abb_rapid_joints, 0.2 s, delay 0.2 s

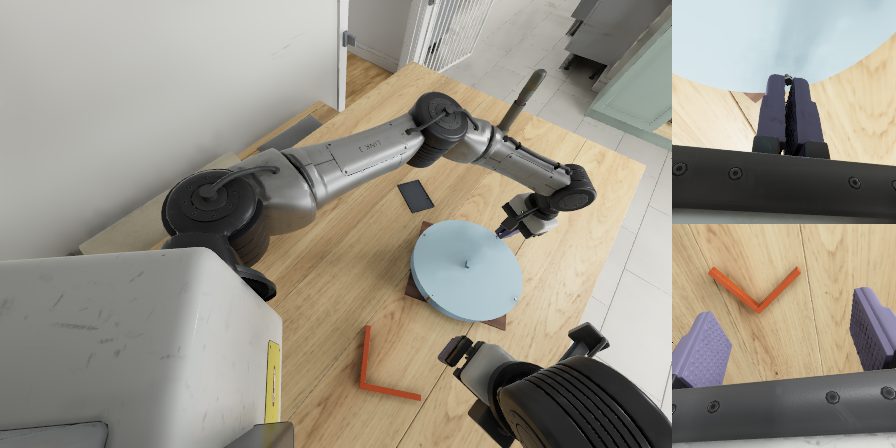R joints 84 14 -78 123 81 -98 67, 362 38 273, 13 11 -98, 64 -77 0, 94. L joints 83 35 -105 55 102 -82 -149, 628 344 90, -20 -5 -98, -22 98 0, 5. Torso joints 548. Base. Camera 165 66 680, 4 49 -87, 100 -8 0
T_ROB_R: MoveAbsJ [84.1,13.7,-77.7,122.5,81.5,-98.3,66.7], vmax, fine, tool0;
T_ROB_R: g_MoveTo 94.0;
T_ROB_L: MoveAbsJ [83.1,35.2,-104.6,55.0,102.4,-81.6,-149.4], vmax, fine, tool0;
T_ROB_L: g_MoveTo 4.5;
Set_torso [548.0];
Set_base [0.0,0.0,0.0];

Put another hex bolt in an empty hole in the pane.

T_ROB_L: MoveAbsJ [82.9,34.6,-104.4,53.5,102.5,-81.8,-150.1], vmax, fine, tool0;
T_ROB_L: g_MoveTo 0.0;
Set_base [0.0,-0.1,0.0];
